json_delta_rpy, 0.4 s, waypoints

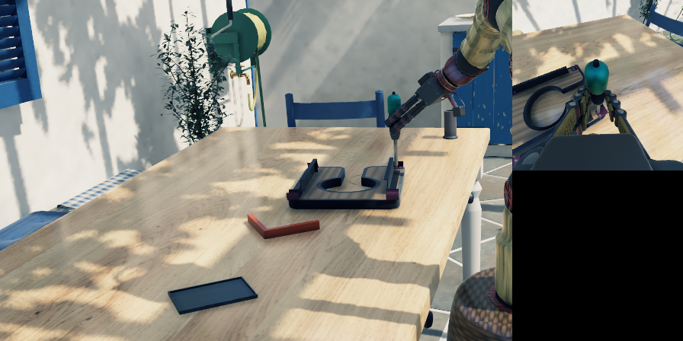R 405 -654 154, 72 -28 -63, -35 -94 1, 30. Base. Camera 21 1320 591, 36 -89 -26, -93 -36 -8

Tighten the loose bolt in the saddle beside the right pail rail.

{"arm": {"position": {"x": -0.7, "y": 1.9, "z": -6.0}, "rotation": {"roll": 0.3, "pitch": 0.6, "yaw": 0.1}, "grip": 0.00}, "base": {"forward": -0.2, "left": 0.1, "turn_left": 0.0}}
